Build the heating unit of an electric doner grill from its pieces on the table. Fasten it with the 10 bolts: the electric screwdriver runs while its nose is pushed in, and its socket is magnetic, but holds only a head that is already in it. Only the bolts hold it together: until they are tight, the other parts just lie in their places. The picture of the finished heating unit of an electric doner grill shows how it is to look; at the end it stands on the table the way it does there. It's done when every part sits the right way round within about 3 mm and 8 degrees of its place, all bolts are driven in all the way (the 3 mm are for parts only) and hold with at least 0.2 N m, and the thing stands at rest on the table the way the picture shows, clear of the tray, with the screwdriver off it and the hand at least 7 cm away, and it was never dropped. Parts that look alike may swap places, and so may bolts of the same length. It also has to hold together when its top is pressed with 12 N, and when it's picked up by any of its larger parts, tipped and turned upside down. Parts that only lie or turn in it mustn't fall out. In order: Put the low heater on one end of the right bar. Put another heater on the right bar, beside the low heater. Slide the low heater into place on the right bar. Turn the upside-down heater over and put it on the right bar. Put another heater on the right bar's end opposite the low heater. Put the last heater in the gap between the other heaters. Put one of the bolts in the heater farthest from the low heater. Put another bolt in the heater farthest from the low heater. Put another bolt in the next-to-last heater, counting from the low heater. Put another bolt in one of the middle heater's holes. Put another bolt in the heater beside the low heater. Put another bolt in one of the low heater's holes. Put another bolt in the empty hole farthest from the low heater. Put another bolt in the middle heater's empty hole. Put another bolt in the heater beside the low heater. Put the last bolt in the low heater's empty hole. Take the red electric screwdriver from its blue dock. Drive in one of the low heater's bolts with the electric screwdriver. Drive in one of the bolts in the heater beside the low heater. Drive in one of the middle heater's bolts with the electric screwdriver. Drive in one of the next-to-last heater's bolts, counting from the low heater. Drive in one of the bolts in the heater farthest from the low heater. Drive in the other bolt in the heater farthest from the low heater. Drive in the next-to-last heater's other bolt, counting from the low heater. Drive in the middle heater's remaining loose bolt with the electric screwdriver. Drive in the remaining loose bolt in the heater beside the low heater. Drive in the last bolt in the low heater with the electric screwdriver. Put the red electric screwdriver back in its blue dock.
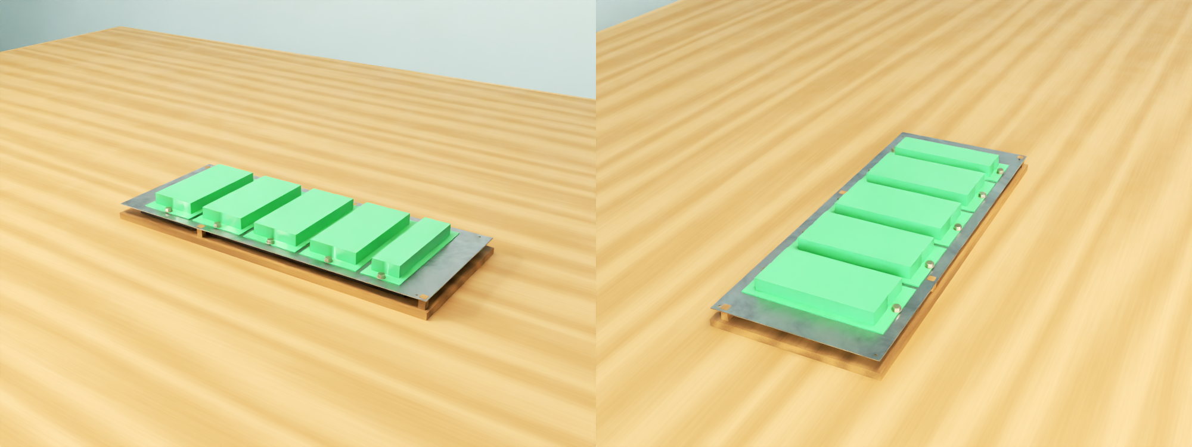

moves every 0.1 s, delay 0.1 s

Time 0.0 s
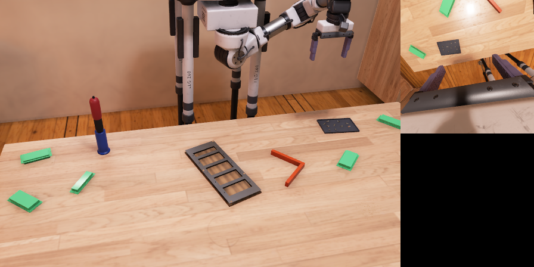C536 R612641554500600500402500480110e606624633

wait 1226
R500498500
R500493500e500493500
R500485500e500484500
R500477500e500476500
R500472500e500472500
R500469500e500469500
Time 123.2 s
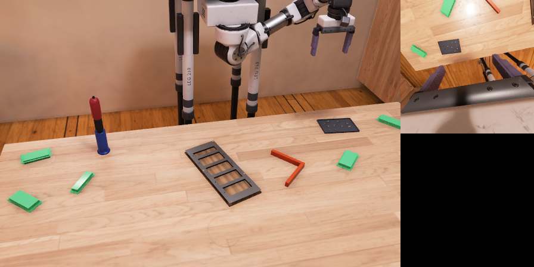C536 R612634554500600500402500480110e606616633

R500469500e501468501
R500471500e502470501
R500476500e503475501
R500483500e503482501
hold
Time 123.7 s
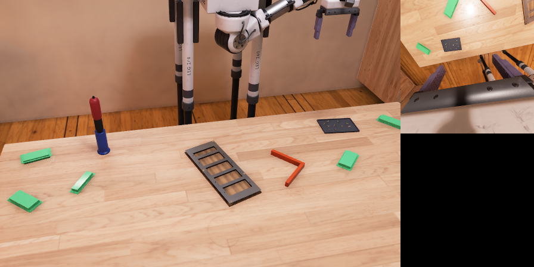C536 R612619554500600500402500480110e605603633

hold
hold
hold
hold
hold
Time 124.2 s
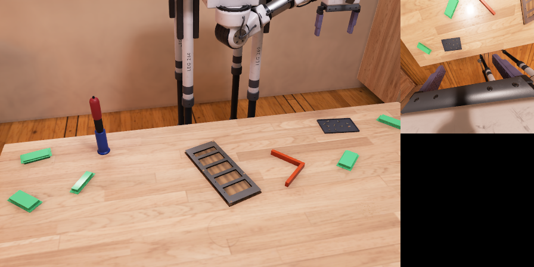C536 R612618554500600500402500480110e606602633

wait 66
B499497500
B499494500
B498490500
B497486500
B495482500
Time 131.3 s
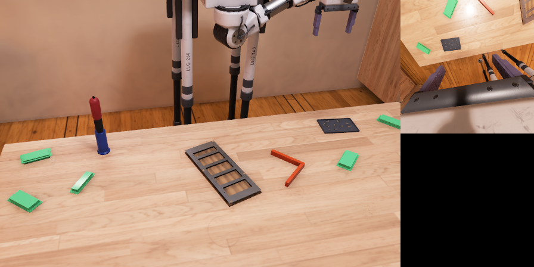C536 R609618554500600500402500480110e602602633

B495479500
B494476501
B494472501
B493469501
B492466500
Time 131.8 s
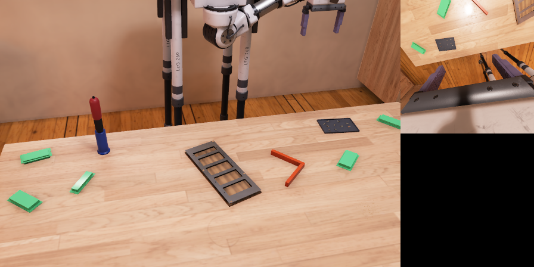C536 R597618554500600500402500480110e589602634

B491464500
B491462500
B491460501
B490457501
B489455501
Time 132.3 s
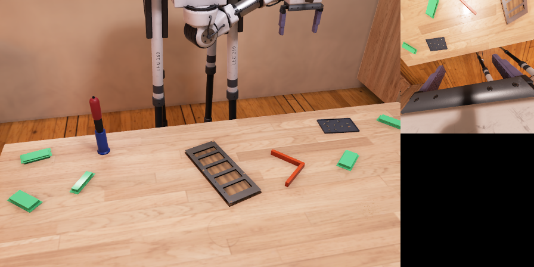C536 R577618555500600500402500480110e569602635

B489454500
B489453500
B489453500
B489452501
B489452501
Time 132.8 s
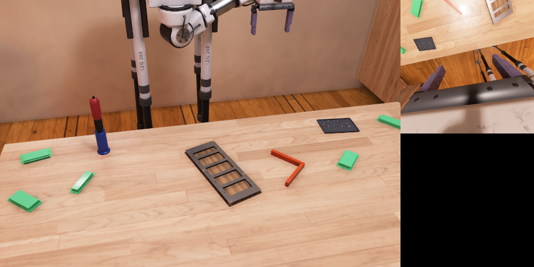C536 R553618556500600500402500480110e544602636

B489452501
B489452501
B489453501
B489454500
B489456500
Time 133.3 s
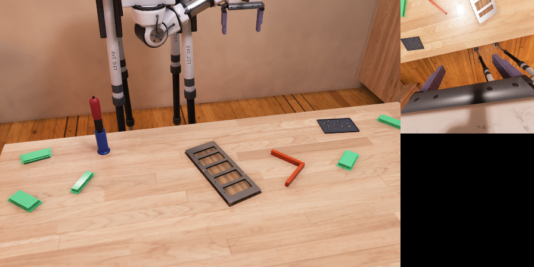C536 R528618557500600500402500479110e520602637

B490457500
B490459501
B491461501
B491464501
B492466500
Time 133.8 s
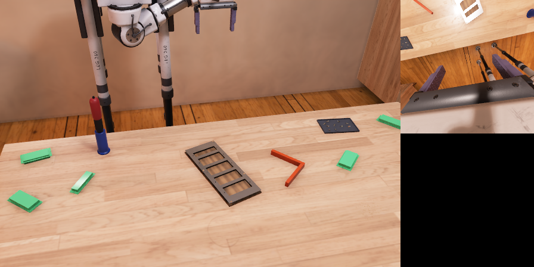C536 R507618558500600500402500479110e498602637

B493469500
B494472500
B494476501
B495479501
B496482500
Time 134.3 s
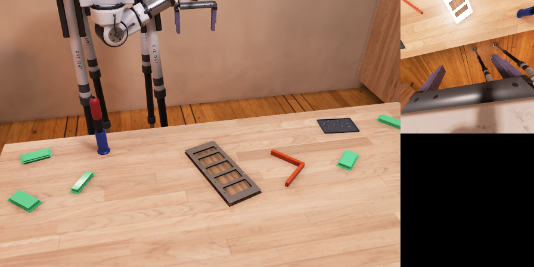C536 R492618558500600500402500479110e484602638

B497486500
B497490500
B498494500
hold
hold
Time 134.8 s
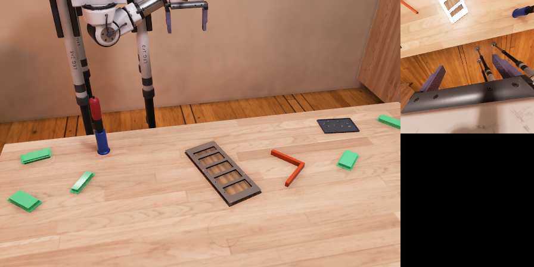C536 R487618558500600500402500479110e480602638

hold
hold
hold
hold
hold
hold
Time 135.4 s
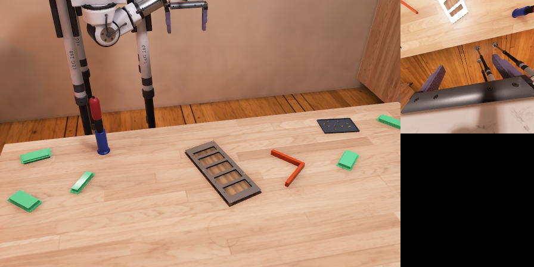C536 R487618558500600500402500479110e480602638

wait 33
R498502499500500500460
R493507495500501500460e496492502
R486514489500503500460e494488502
R477521481500504500500
R471527474500505500460e506500486
R468532469500506500470
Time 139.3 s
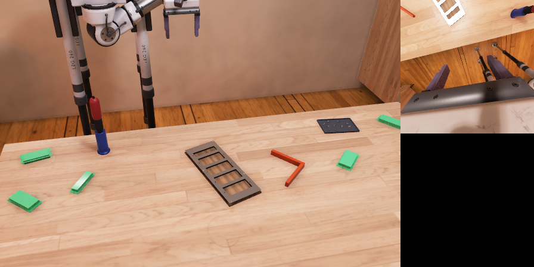C536 R480625553500600500401500483074e480600636

R466535469500506500500
R465535469499506501500e512504473
R465534470499506501500
R466533471499506500500e514510465
R466533471500506500500
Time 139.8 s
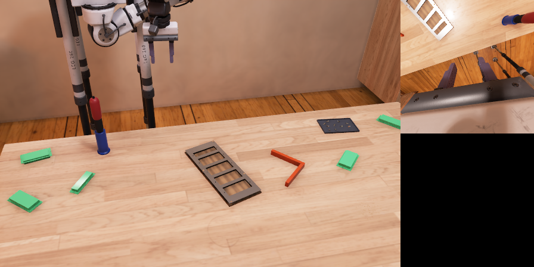C536 R463642537500600500400500494052e486602621

R466533471500506500500
R466533471499506500500
R468534471499506500500
R469535470500506501500e503507456
R466534470500506501500
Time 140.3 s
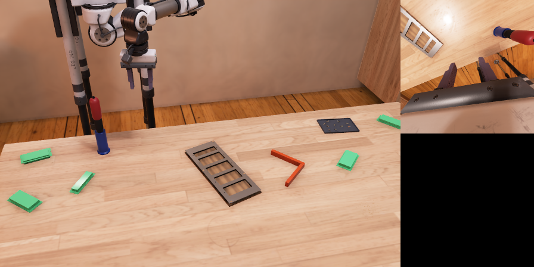C536 R446659522500600500400500504052e490606599

R463532469499506500500
R464532469499506500500
R466534470499506500500e492511449
R468534470499506500500
R468533471500506500500
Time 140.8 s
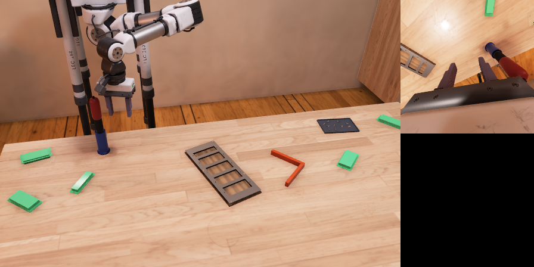C536 R428677507500600500401500515052e487612572

R468533470500506500500
R468533468499506500500e481518454
R468533468499506500500
R468533469499506500500
R467532470499506500500e474520460
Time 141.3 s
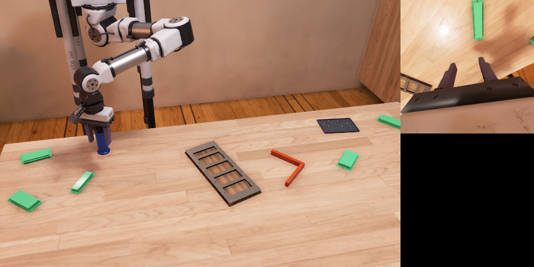C536 R411694491500600501403500525052e477622549

R468533472500506500500
R474533478500505500500
R482533485499503501500e484519481
R490528492
R495521497499501500500
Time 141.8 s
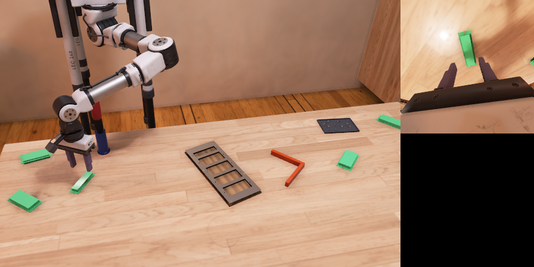C536 R398710480500600501406500533052e466631536

R499513500
hold
hold
hold
hold
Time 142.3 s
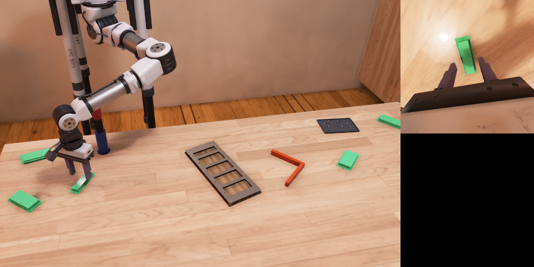C536 R398715480500600500406500534052e466633535

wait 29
R500501500500500500486
R500508500
R500515499500499501500
R499519499
R500517498
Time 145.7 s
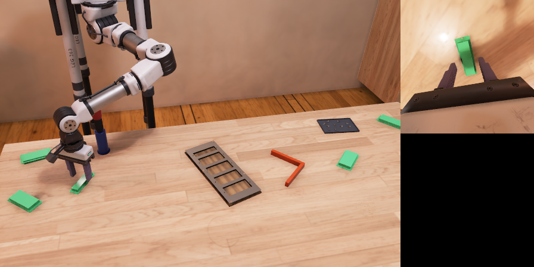C536 R398719480499600500406499533049e466636535

R500511499
hold
hold
R500499500500500500463
hold
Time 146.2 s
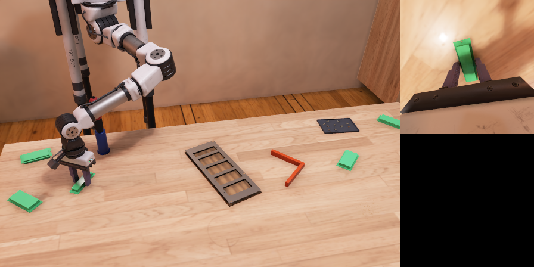C536 R398722479499600500406499533031e465638535

hold
hold
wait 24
R500493501
R500484503
R507474505500501500500e508482506
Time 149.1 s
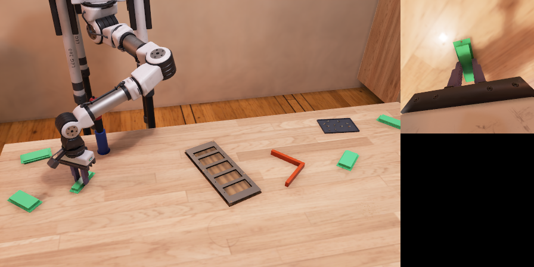C536 R398719480499600500406499533023e466637535

R517469508500503500500
R531476512500506500500
R541487516501509500500e526488531
R548498518501510500500
R550500518501510500500e527493538
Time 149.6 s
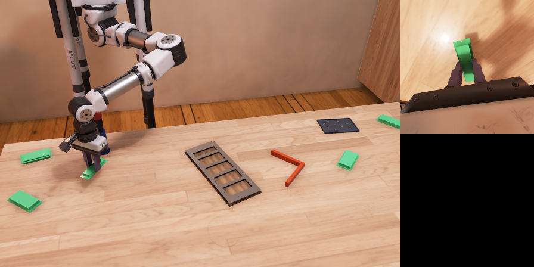C536 R414711486499600500410499543023e477630548

R550499518500510500500
R549500520500510499500
R549501520500510499500e520495540
R551499520500510500500
R552497520500510500500
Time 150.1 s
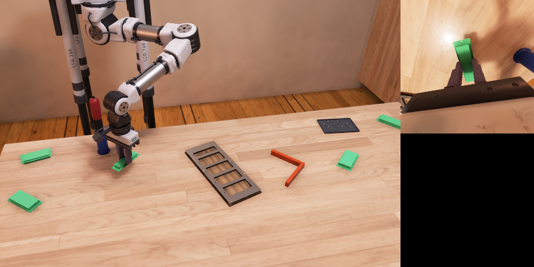C536 R439710496499600500419499559023e488626568

R552498520500510500500e512494541
R553496519500510500500
R554498519500510500500e507494537
R553497519500510499500
R551498518500510499500
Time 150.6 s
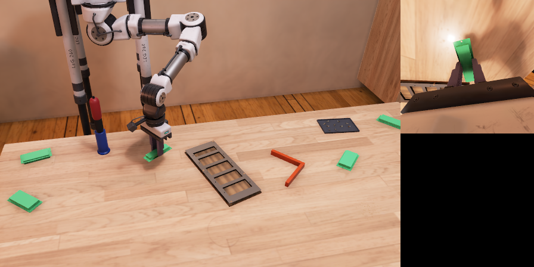C536 R466709506499600500431499572023e493624588

R551497518500510500500e503497529
R553496519501510500500
R553497520500510500500
R551500520500510500500e500502523
R546505518500509499500
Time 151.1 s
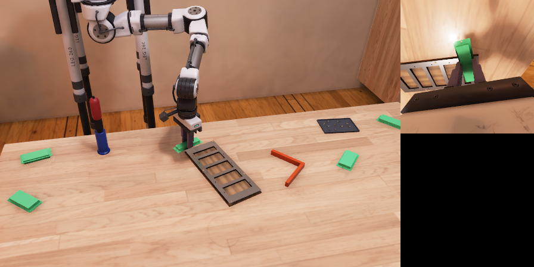C536 R492708516499600501445499583023e494624602

R538511516500507499500
R524517510500505500500
R510519504
R501514500e500505497
R499506499
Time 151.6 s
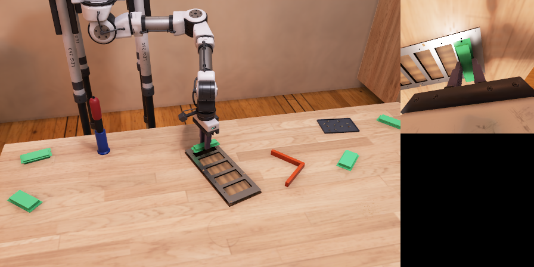C536 R503715520499600501451499587023e494628606

hold
hold
hold
hold
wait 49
R500501500499500499500
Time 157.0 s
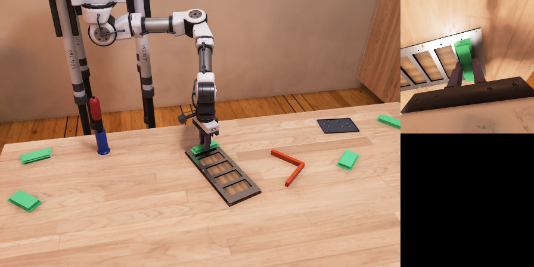C536 R503715520499600501451499587023e494628605

R501504500496500495500
R502506500493500492500
R501505500492500492500
R499503500494500494500
R498502500496500497500
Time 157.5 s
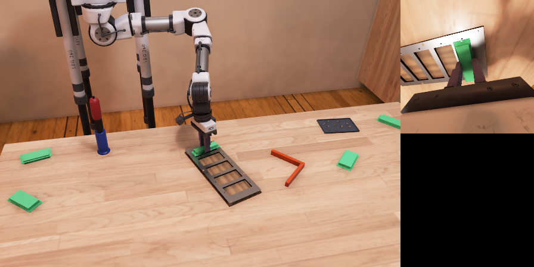C536 R503718520510599491451512587023e493629610

R499502500
R499501500
R498500500
R497500501501500500500
R497500501501500501500
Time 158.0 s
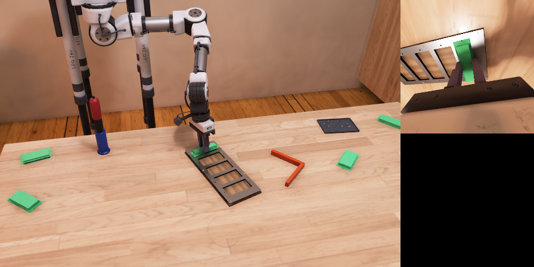C536 R502718520511599490451514586023e493629611

R498501501503500503500
R498501501505501505500
R498502501506500506500
R499502501506500505500
R499503501505500505500
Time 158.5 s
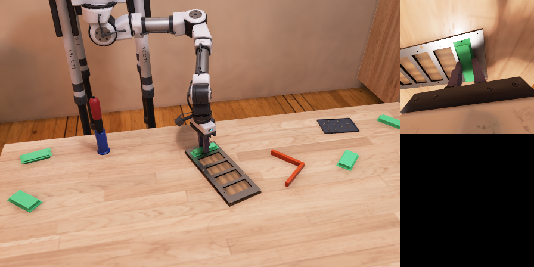C536 R502719520504600497451505587023e494630607

R500503500504500504500
hold
R500502501501500501500
R500502500
Re500498498
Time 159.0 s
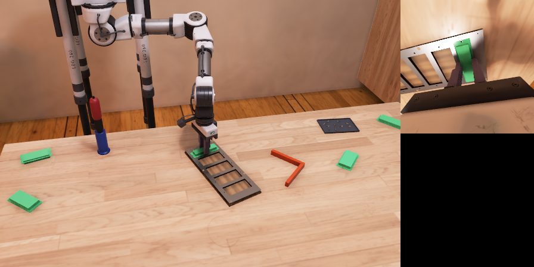C536 R502720520501600500451500587023e494631605

hold
hold
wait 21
R500502500500500500515
R500502500500500500504
hold
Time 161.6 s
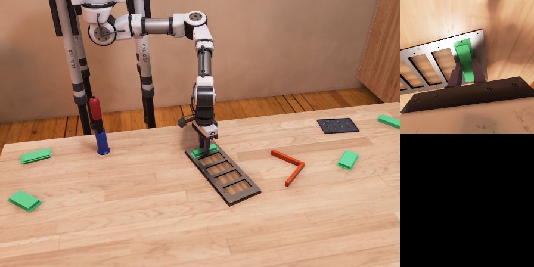C536 R502720520500600500451500587029e494631605

hold
hold
hold
hold
R500499500500500500490
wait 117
R500496500
R500488500
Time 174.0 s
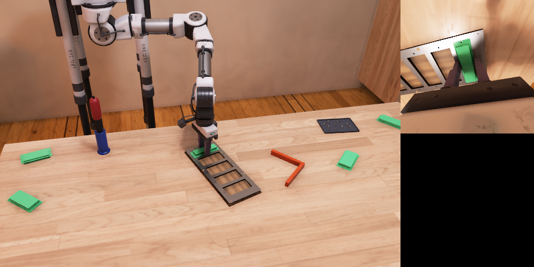C536 R502720520500600500451500587033e494630605

R495478498500501500538
R485470495500503500500
R473471490500505500500e499480493
R461481483500508500500
R452493479500510500500
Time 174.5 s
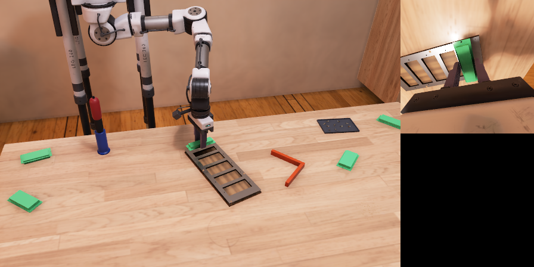C536 R495708517500600500455500589040e494623603

R449500478501510500500e499499473
R450500479501510500500
R450499479500510500500
R449499478500510500500e496501467
R449502477500510501500
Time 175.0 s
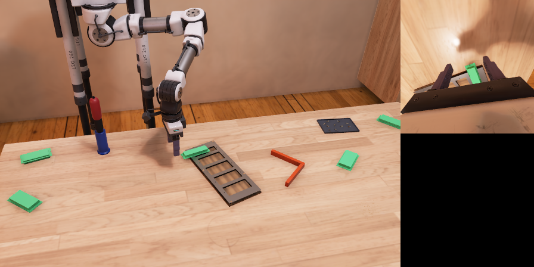C536 R469707506501600501472500596071e492624588

R449502476500511501500e493502461
R449500476500510500500
R449498477500510500500
R449499479500510500500e486503461
R451499480499510500500
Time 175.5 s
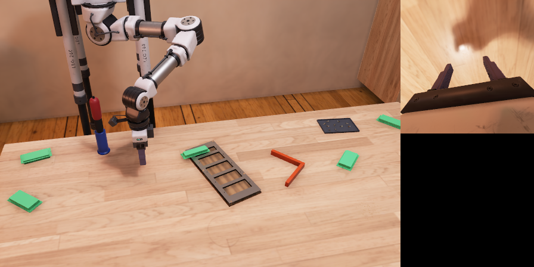C536 R443707494501600501490499599071e487625567

R450499480500510500500e482502460
R450499479500510501500
R449500479500511501500e476503459
R449502479500511500500
R449499479499510500500
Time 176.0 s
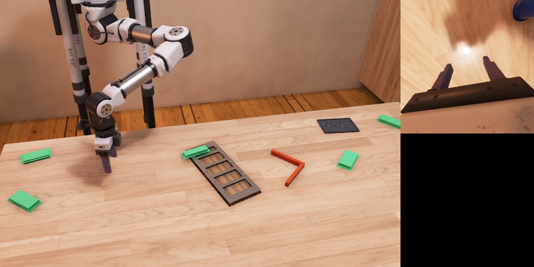C536 R418707484500600501508499600071e476627546

R449499480499510500500e469504464
R451499480500510500500
R451498480500510500500
R450497480500510501500e463503469
R449498480500510501500
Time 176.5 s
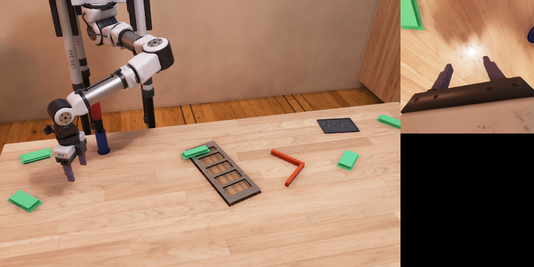C536 R393707474501600501525499597071e458629529

R449499480500510500500
R448500481499510500500e456504474
R449499479499510500500
R453501479499510500500
R460510482500508500500
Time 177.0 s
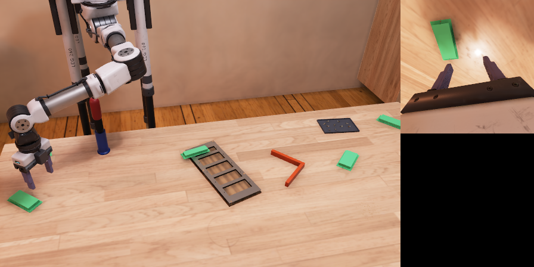C536 R367706464501600501542499591071e435632516

R470515486500506501500
R484519492e482509495
R495516496499501500500
R500510499
hold
